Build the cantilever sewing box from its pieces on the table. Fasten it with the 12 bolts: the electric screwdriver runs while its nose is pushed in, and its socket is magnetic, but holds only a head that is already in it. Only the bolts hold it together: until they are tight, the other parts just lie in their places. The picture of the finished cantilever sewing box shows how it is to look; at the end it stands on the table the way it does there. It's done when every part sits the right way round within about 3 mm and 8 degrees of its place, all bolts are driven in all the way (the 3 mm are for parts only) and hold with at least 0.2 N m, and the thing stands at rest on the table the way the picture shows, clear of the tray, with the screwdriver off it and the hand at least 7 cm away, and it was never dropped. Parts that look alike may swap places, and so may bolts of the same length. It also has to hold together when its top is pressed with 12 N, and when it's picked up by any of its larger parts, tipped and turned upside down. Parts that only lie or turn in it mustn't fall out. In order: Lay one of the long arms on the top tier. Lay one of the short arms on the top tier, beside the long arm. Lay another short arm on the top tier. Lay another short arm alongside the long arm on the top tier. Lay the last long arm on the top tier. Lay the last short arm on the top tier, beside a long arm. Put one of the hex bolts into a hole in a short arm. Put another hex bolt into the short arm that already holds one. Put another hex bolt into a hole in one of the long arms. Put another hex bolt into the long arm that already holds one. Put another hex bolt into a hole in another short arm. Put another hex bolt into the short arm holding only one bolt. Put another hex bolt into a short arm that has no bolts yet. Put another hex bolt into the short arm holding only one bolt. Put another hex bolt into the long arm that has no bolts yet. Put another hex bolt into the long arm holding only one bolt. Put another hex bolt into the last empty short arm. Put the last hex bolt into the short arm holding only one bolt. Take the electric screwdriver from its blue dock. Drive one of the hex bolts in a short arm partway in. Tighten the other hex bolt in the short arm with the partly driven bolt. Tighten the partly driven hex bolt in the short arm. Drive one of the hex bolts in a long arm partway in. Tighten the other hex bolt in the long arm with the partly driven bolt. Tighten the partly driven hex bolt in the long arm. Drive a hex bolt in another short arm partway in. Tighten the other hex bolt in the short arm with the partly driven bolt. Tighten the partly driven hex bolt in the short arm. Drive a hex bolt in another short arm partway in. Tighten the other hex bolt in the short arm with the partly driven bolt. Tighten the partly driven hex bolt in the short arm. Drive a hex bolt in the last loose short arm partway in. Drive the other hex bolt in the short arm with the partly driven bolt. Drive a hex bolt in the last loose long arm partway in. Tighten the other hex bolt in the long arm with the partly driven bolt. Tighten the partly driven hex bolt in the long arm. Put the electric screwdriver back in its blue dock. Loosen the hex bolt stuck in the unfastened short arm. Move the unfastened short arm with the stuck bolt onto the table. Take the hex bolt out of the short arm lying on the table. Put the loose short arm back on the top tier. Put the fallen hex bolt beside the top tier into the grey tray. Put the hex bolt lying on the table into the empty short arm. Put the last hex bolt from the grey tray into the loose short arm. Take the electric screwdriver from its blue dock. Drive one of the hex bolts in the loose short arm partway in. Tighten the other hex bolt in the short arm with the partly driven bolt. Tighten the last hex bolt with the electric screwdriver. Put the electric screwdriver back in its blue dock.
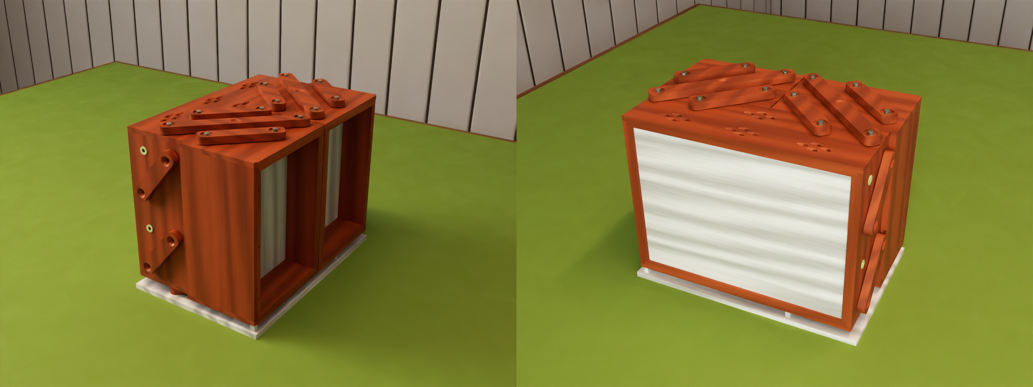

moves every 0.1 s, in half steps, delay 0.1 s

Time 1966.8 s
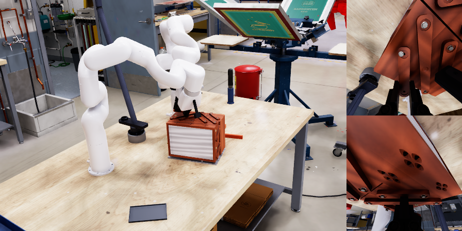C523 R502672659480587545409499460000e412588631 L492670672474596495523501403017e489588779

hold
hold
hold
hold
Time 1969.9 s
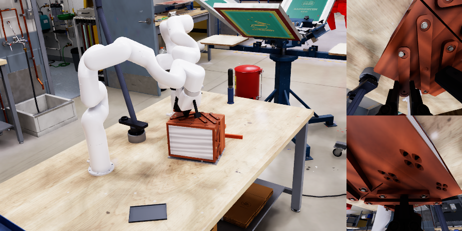C523 R502672659480587545409499460000e412588631 L492670672474596495523501403017e489588779

hold
hold
hold
hold
hold
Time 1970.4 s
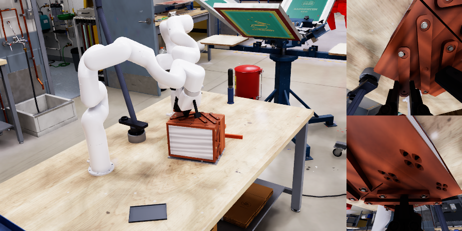C523 R502672659480587545409499460000e412588631 L492670672474596495523501403017e489588779

hold
hold
hold
hold
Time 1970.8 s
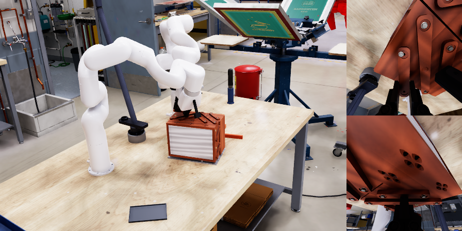C523 R502672659480587545409499460000e412588631 L492670672474596495523501403017e489588779

hold
hold
hold
hold
